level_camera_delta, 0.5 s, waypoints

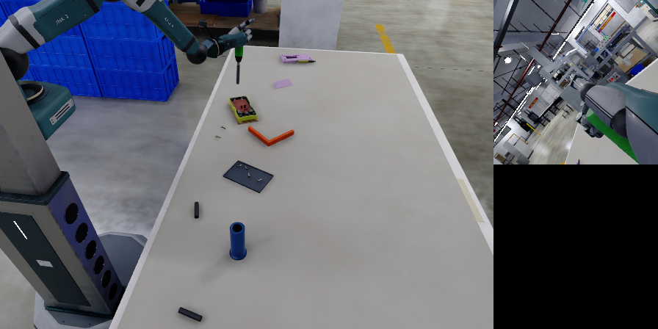R -13 459 1317, 28 -5 96, 96 -1 -28, 0, tips 67 95 79, 22 46 78, 5 45 77. Base. Camera 1551, 0 66 75, 100 0 0

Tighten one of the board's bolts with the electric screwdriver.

R500499498500500500500t497501500i500500494m500500495 B560500500
